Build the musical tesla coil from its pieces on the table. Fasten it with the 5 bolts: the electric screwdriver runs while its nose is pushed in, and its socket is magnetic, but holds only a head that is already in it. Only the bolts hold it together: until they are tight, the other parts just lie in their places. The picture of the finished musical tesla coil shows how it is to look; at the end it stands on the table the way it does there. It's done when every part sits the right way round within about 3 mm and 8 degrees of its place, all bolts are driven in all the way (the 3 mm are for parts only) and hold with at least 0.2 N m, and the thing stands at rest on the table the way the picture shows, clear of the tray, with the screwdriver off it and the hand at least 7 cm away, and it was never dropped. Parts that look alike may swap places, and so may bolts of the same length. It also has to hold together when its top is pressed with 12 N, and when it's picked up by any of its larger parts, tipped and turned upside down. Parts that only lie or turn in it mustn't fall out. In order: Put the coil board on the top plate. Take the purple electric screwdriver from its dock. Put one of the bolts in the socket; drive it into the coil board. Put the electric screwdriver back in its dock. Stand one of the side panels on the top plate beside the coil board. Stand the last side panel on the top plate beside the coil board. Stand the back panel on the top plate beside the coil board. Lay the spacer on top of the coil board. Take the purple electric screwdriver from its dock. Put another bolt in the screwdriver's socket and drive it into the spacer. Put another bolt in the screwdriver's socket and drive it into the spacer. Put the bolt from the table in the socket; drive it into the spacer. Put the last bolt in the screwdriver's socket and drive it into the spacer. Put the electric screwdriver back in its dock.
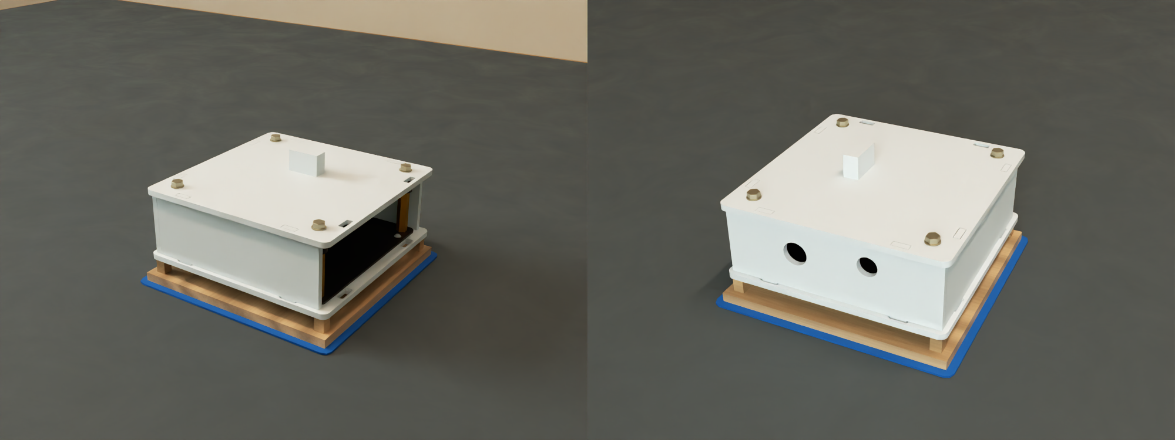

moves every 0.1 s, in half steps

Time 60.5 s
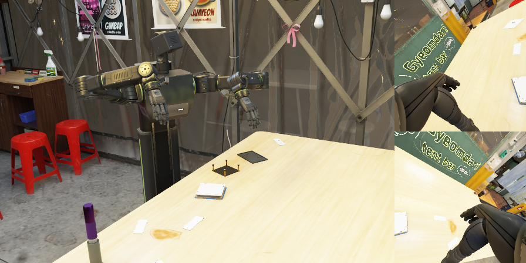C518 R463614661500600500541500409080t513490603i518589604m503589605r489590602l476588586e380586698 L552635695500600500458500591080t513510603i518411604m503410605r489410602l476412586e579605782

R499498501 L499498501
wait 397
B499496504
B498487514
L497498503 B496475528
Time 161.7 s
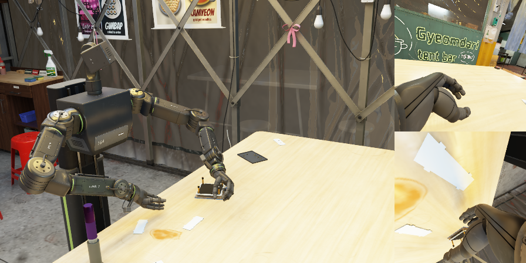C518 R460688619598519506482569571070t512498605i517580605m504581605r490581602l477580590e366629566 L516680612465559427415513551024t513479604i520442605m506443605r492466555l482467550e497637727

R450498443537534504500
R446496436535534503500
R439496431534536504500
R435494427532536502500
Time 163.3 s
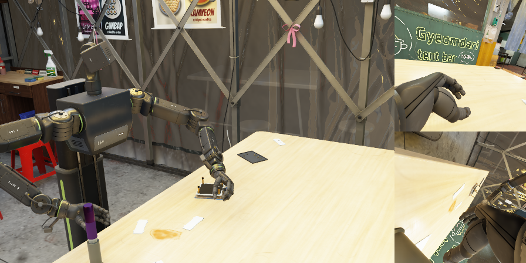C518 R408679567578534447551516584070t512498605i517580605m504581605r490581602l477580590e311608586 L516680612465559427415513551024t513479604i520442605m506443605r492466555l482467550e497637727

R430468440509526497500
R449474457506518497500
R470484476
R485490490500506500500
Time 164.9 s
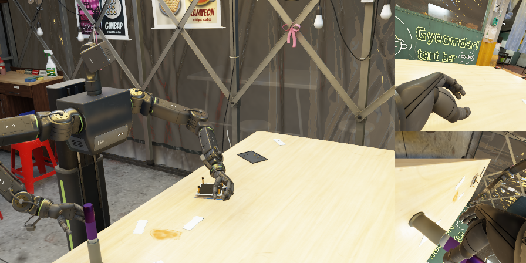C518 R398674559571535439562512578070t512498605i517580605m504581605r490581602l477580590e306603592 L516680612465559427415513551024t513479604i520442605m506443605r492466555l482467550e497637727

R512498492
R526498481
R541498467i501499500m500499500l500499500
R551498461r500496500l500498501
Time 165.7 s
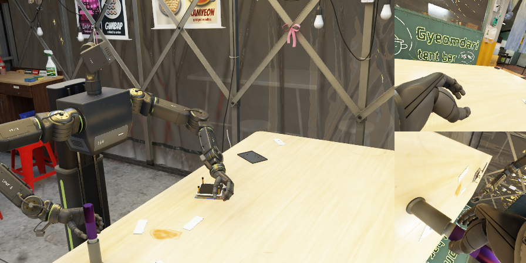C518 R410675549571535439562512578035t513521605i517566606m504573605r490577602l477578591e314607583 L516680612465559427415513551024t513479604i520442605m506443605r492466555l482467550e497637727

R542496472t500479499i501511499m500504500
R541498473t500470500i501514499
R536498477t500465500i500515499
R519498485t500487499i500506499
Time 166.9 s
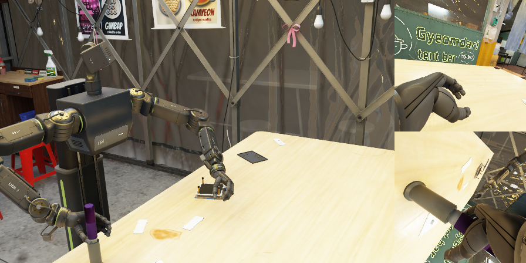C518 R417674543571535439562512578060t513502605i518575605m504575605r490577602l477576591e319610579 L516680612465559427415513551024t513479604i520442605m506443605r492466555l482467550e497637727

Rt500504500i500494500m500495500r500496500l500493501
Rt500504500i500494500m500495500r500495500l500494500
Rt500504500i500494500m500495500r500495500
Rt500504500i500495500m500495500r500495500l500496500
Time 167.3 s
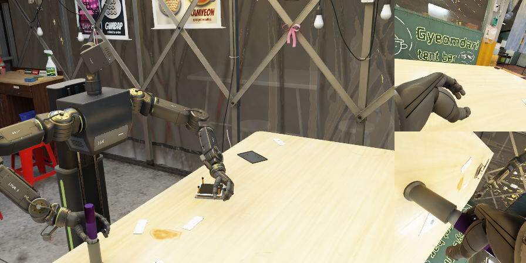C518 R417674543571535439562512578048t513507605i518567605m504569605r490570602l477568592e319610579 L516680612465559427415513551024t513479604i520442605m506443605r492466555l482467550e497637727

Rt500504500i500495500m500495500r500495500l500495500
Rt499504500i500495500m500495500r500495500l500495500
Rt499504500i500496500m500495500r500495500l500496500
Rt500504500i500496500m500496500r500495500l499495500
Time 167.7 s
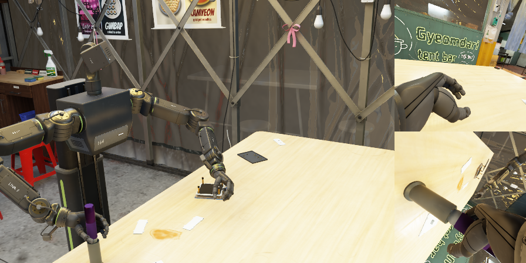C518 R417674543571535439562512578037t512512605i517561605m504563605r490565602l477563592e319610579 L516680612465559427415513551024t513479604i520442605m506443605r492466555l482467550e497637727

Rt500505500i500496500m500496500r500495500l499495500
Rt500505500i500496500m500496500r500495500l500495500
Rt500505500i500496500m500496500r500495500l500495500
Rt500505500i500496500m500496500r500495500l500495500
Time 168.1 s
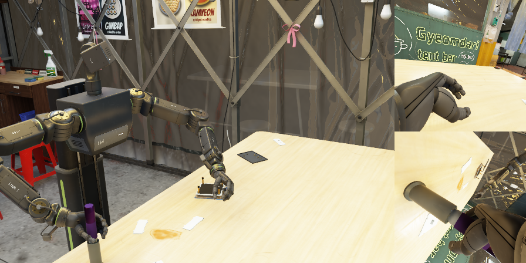C518 R417674543571535439562512578027t513517605i517557605m504558605r490559602l477557592e319610579 L516680612465559427415513551024t513479604i520442605m506443605r492466555l482467550e497637727

Rt500505500i500496500m500496500r500494500l500495500
Rt500506500i500496500m500496500r500494500l500495500
Rt500506500i500496500m500496500r500494500l500495500
Rt500505500i500496500m500496500r500494500l500495500
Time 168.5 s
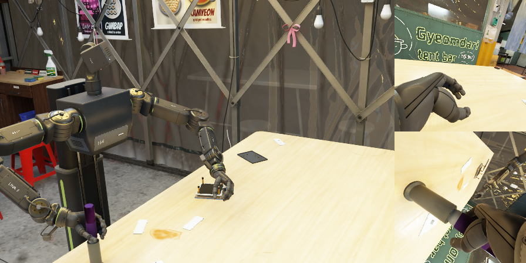C518 R417674543571535439562512578016t513524605i517552605m504553605r490552602l477551592e319610579 L516680612465559427415513551024t513479604i520442605m506443605r492466555l482467550e497637727

Rt500506500i500496500m500496500r500494500l500495500
Rt500506500i500496500m500496500r500494500l500495500
Rt500506500i500496500m500495500r500494500l500496500
Rt500506500m500495500
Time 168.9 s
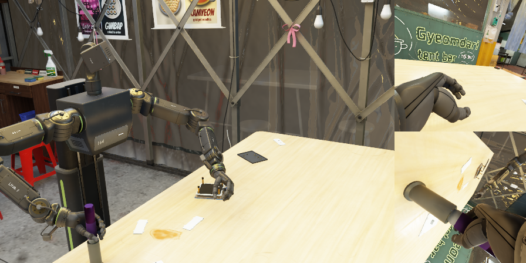C518 R417674543571535439562512578006t513530605i517548605m504548605r490544603l477545592e319610579 L516680612465559427415513551024t513479604i520442605m506443605r492466555l482467550e497637727

Rt500501500i500501500m500495500
Rt500500499m500495500
Rt501513496i500493498m500499499r500499500
Rt503529487i499484494m500496497l500499500
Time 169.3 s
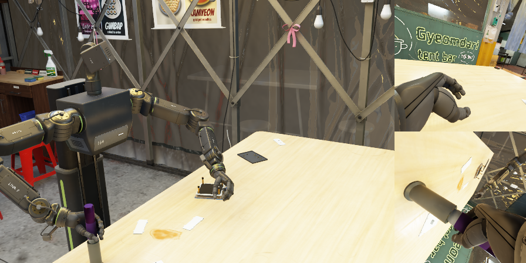C518 R417674543571535439562512578001t513531604i518548605m504543605r490542603l477544592e319610579 L516680612465559427415513551024t513479604i520442605m506443605r492466555l482467550e497637727

Rt506539476i499477489m500493494l501498499
Rt506535476i498478488m500492495l501497499
Rt505532479l501496499
Rt505529481i499478488m501496498
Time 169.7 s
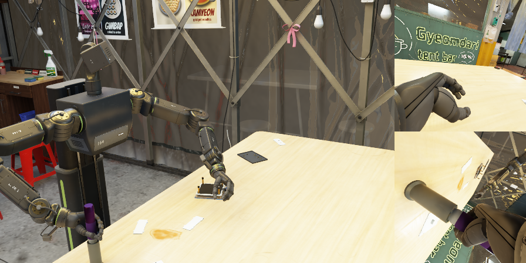C518 R417674543571535439562512578000t513540601i518545604m503538601r490541603l477542591e319610579 L516680612465559427415513551024t513479604i520442605m506443605r492466555l482467550e497637727

Rt505528482m501498499
hold
Rt505529481
R500496506
R500488506
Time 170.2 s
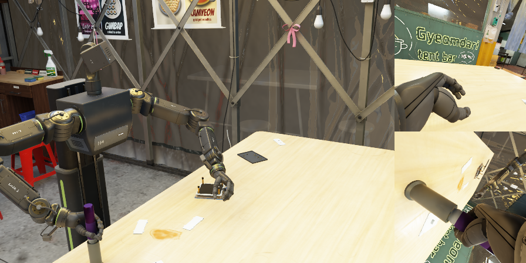C518 R417674543571535439561512578000t513539601i517544604m504538601r490541603l477541591e319610579 L516680612465559427415513551024t513479604i520442605m506443605r492466555l482467550e497637727

R500476506t505529482
R498456507
R497440506
R498428504
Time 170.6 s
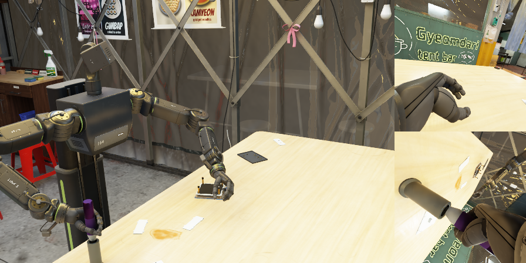C518 R417669543571535439562512578000t513539601i517545604m504538601r490541603l477541591e317608580 L516680612465559427415513551024t513479604i520442605m506443605r492466555l482467550e497637727

R500422503
R499418501
R499416501
R498418504t504528483
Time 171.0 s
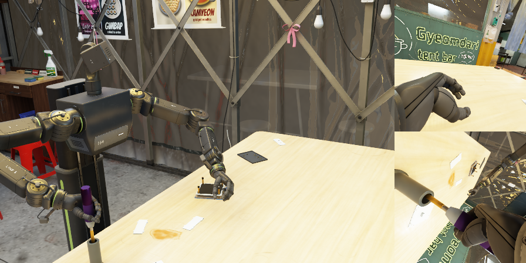C518 R417657543571535439562512578000t513539601i517545604m504538601r490541603l477541591e315603583 L516680612465559427415513551024t513479604i520442605m506443605r492466555l482467550e497637727

R498426504
R498444504
R500462503
R499478501e497500503
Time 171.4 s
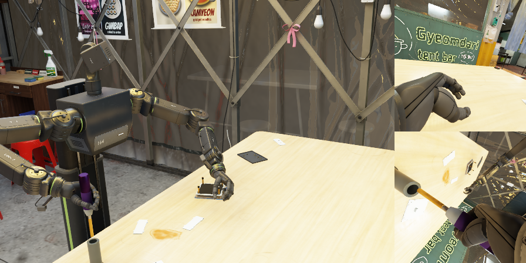C518 R417648543571535438562512578000t513539601i517545604m504538601r490541603l477541591e313598585 L516680612465559427415513551024t513479604i520442605m506443605r492466555l482467550e497637727

Rl501498499
hold
Rt504527484
hold
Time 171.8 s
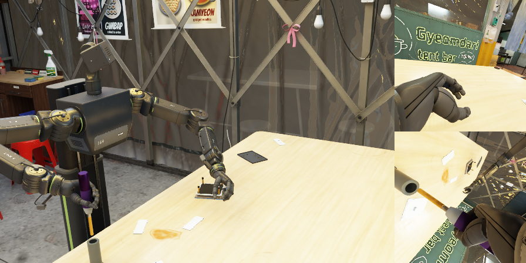C518 R417647543571535439562512578000t513539601i517545604m504538601r490541603l477540591e313598585 L516680612465559427415513551024t513479604i520442605m506443605r492466555l482467550e497637727

hold
hold
Rt503527484
hold
hold
hold
Ri498478488
hold
Rt503527485
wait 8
Rt503527485
hold
hold
hold
hold
Rt504526485
hold
hold
Rt503526485i498478487
hold
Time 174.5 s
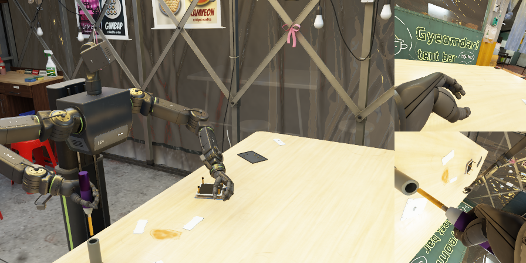C518 R417647543571535439562512578000t513539602i518544604m504538601r490541603l477540591e313598585 L516680612465559427415513551024t513479604i520442605m506443605r492466555l482467550e497637727

hold
hold
hold
Rl500498499
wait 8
Rl499500500
hold
hold
Rl500499500
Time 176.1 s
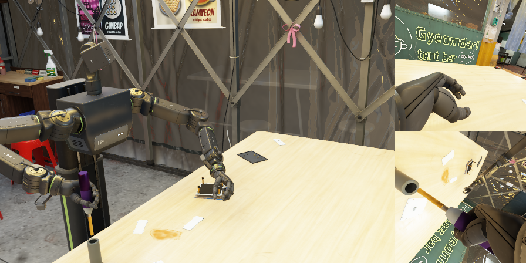C518 R417647543571535439562512578000t513539602i517544604m504538601r490541603l477540590e313598585 L516680612465559427415513551024t513479604i520442605m506443605r492466555l482467550e497637727

Rt504526485
hold
hold
hold
hold
hold
Rl501498499
hold
hold
Ri498478487
Rl500499500
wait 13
R498496504
R500486503
R500474503
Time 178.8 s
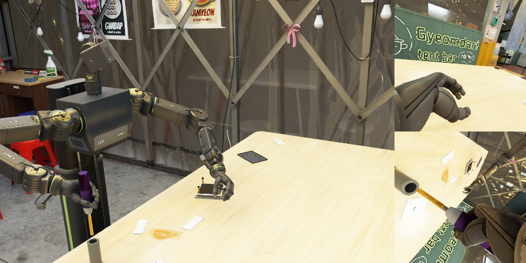C518 R417646543571535439562512578000t513539602i518544604m504538601r490541603l477539590e313598586 L516680612465559427415513551024t513479604i520442605m506443605r492466555l482467550e497637727

R500458503
R498448504l501498499
R498448504
R498458504
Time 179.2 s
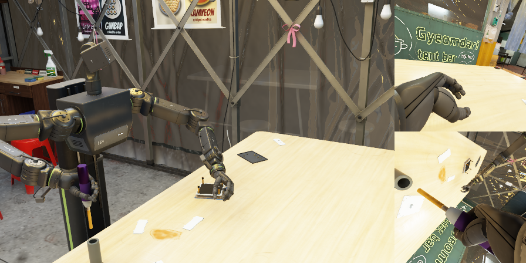C518 R417640543571535439562512578000t513539602i518544604m504538601r490541603l477539590e312595587 L516680612465559427415513551024t513479604i520442605m506443605r492466555l482467550e497637727

R498472504
hold
hold
hold
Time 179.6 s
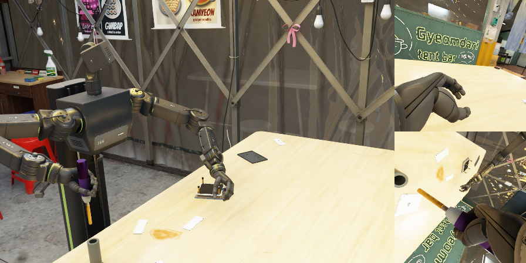C518 R417637543571535439562512578000t513539602i518544604m504538601r490541603l478539590e312593588 L516680612465559427415513551024t513479604i520442605m506443605r492466555l482467550e497637727

Rl500499499
hold
Ri498478487l499499500
B499504500
B497513500
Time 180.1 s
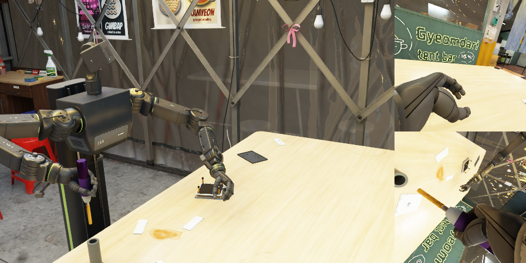C518 R417637543571535439562512578000t513539602i518544604m504538601r490541603l477539590e312593588 L516680612465560427415513551024t513479604i520442605m506443605r492466555l482467550e497637727

B494523500
R502492511 B491534500
B489543500
B488551500
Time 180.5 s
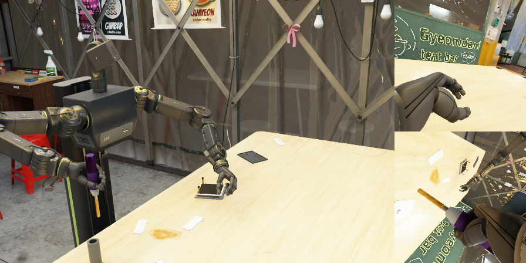C518 R422637557571535439562512578000t513539602i517544604m504538601r490541603l477539590e317593601 L521680626466559427415513551024t513479604i520442605m506443605r492466555l482467550e502637741

B486557500
B485562499
B484565499
B483566500
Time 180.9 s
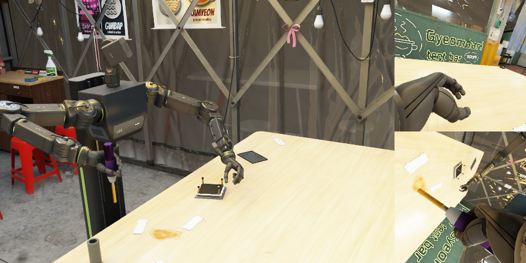C518 R431637581571535438562512578000t513539602i517544604m504538601r490541603l477539590e326593626 L531680651465559427415513551024t513479604i520442605m506443605r492466555l482467550e512637765

B483565500
B484562500
B486557500
B487551500
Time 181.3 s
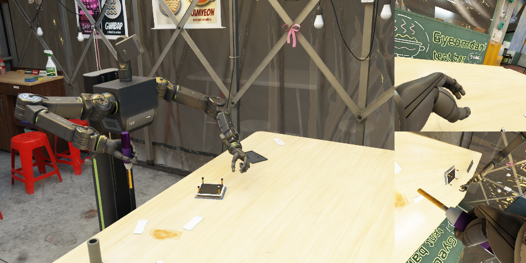C518 R441636608571535438562512578000t513539602i517544604m504538601r490541603l477539590e336593652 L541680677465559427415513551024t513479604i520442605m506443605r492466555l482467550e522637791

B489544499
B491536499
B494526500
B497514500
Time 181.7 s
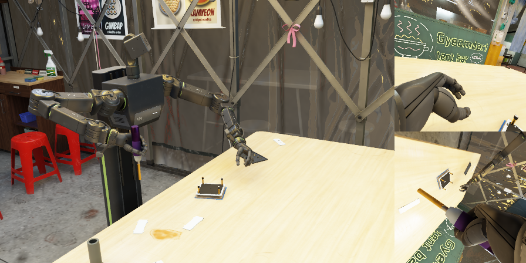C518 R447636623570535438562512578000t513539602i517544604m504538601r490541603l477539590e342593668 L547680692465559427415513551024t513479604i520442605m506443605r492466555l482467550e528637806

hold
hold
hold
hold
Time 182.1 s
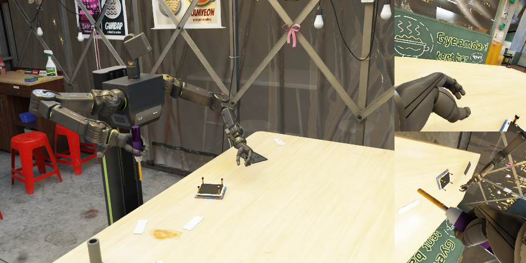C518 R447637623570535438562512578000t513539602i517544604m504538601r490541603l477539590e342593668 L547680692465560428415513551024t513479604i520442605m506443605r492466555l482467550e528637807

hold
hold
Rl499499499
hold
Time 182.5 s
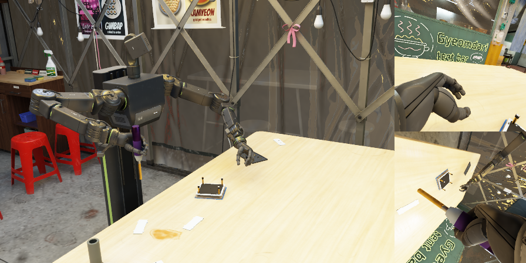C518 R447636624570535438562512578000t513539602i517544604m504538601r490541603l477539590e342593668 L547680693465559427415513551024t513479604i520442605m506443605r492466555l482467550e528637807

hold
Rl499498500
hold
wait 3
Lt500501500i500498501
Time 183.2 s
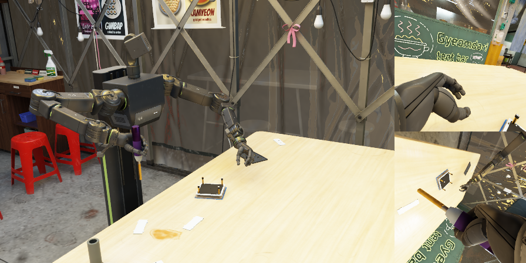C518 R447637623570535438562512578000t513539602i517544604m504538601r490541603l477539590e342593669 L547680692465559428415513551024t513479604i520442605m506443605r492466555l482467550e528637807

Lt500507501i499491502m499507495
Lt500518502i497480502m499516482
Lt500527500i495474499m499520467
Lt500525498i495478497m499513465
